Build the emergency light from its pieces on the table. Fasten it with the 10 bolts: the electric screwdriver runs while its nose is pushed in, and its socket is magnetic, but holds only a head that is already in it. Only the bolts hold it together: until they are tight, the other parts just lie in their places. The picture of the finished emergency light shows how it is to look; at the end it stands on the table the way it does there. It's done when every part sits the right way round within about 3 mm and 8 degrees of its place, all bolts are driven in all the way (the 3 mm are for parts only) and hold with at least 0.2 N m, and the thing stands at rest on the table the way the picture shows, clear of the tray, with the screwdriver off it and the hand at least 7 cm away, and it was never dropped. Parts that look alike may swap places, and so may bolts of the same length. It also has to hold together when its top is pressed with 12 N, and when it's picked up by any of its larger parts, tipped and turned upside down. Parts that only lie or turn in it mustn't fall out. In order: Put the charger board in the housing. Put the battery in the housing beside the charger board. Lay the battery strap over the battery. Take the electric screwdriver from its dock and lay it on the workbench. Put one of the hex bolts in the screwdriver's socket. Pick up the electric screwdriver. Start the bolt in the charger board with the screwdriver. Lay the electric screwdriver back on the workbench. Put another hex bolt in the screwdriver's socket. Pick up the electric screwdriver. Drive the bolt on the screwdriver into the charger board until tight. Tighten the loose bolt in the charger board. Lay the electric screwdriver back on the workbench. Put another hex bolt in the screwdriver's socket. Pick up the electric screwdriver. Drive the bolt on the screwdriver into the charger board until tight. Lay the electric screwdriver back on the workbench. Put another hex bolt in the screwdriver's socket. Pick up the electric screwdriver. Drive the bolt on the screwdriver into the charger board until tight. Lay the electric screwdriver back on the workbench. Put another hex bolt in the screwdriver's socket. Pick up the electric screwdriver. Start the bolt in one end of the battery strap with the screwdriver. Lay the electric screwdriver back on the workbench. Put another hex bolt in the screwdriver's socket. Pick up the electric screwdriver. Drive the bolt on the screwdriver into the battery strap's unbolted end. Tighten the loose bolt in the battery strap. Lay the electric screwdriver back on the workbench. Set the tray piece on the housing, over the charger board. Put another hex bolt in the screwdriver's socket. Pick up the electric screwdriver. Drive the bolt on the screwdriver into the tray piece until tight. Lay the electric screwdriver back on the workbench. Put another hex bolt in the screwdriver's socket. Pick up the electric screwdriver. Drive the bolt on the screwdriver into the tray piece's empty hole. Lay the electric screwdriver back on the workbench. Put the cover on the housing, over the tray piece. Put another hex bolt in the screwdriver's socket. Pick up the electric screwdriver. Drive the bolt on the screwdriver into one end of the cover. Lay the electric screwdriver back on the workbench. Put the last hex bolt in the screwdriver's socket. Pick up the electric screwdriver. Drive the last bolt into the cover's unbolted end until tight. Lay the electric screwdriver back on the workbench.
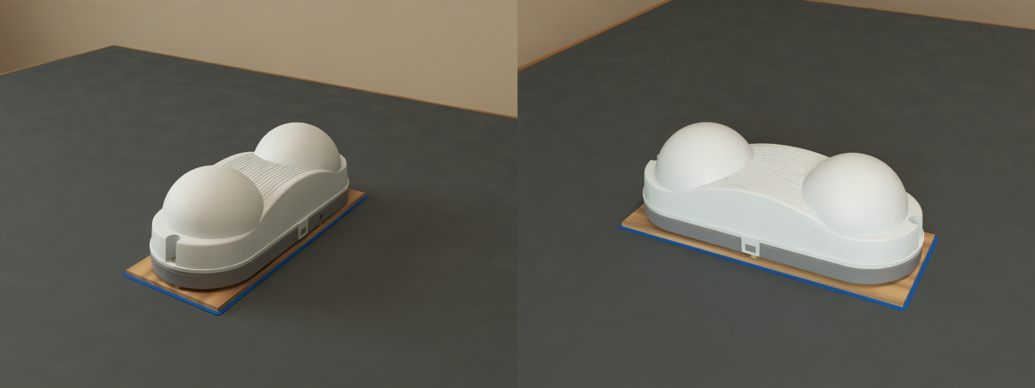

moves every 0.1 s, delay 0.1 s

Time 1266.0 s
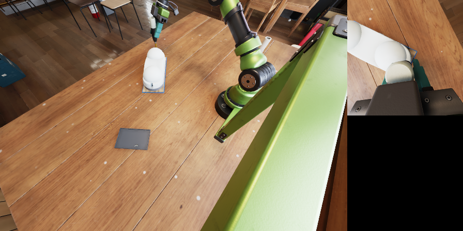C562 R471595434461588474443499582034e540536388

R500504499
hold
hold
hold
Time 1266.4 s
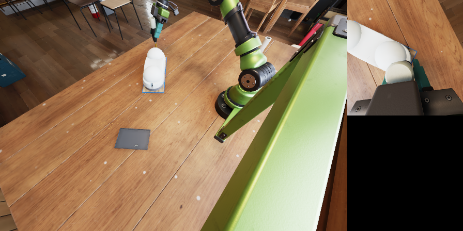C562 R471595434461588474443499582034e540536388

R500503500
hold
R500503499
hold
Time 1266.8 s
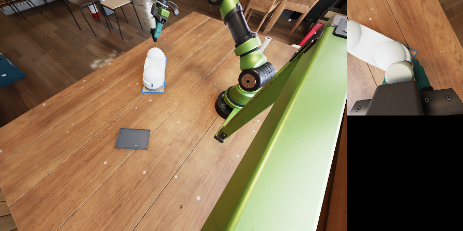C562 R471595435461588474443499582034e540536388

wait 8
R500504499
R500505499
hold
hold
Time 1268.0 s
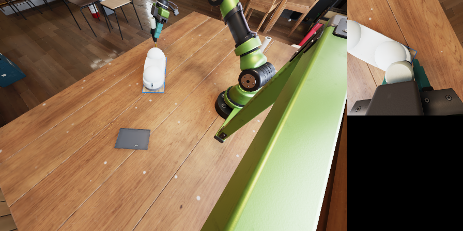C562 R471595434461588474443499582034e540536388

R500505499
hold
hold
R500505499
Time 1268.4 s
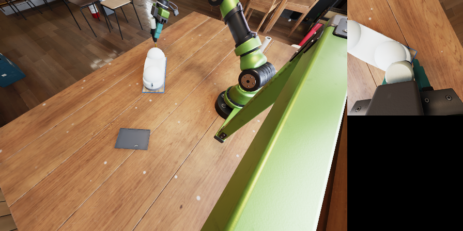C562 R471595434461588474443499582034e540536388

hold
R500505499
hold
R500505499
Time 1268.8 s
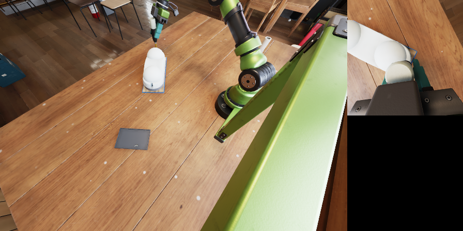C562 R471595434461588474443499582034e540536388

hold
R500505499
hold
R500506499
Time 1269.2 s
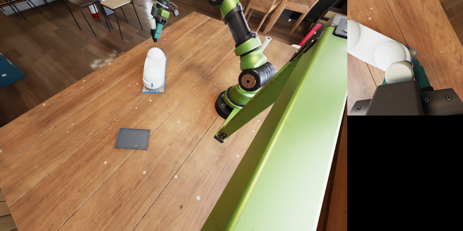C562 R471595434461588474443499582034e540536388

hold
hold
hold
hold
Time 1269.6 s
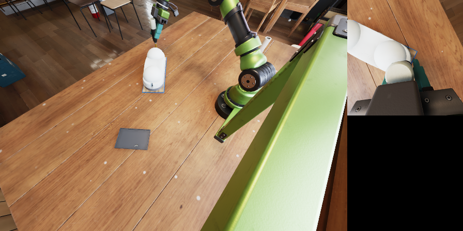C562 R471596434461588474443499582034e540536388

hold
hold
R500505499
hold
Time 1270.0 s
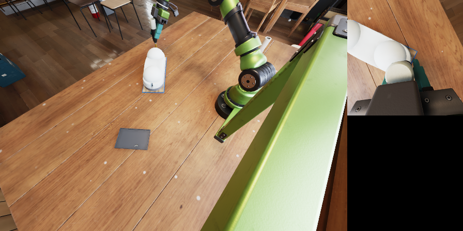C562 R471596434461588474443499582034e540536388

R500506499
hold
hold
hold
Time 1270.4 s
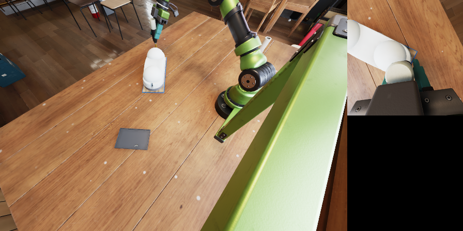C562 R471596434461588474443499582034e540536388

hold
hold
hold
hold
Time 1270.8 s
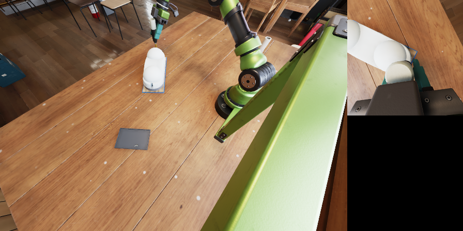C562 R471596434461588474443499582034e540536388

hold
hold
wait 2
Re508504508
hold
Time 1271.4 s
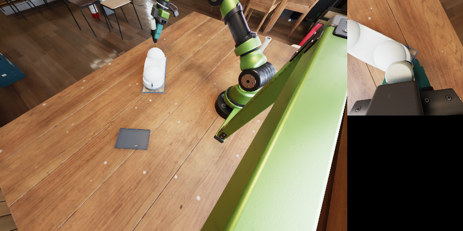C562 R471596434461588474443499582034e540536388

hold
hold
hold
hold
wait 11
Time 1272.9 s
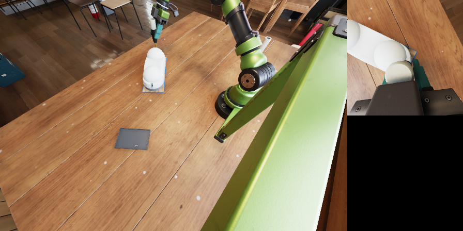C562 R471596435461588474443499582034e542536390

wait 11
R500500499
R500493499
R500481499
R500465498499501500500
R500458497500502500500
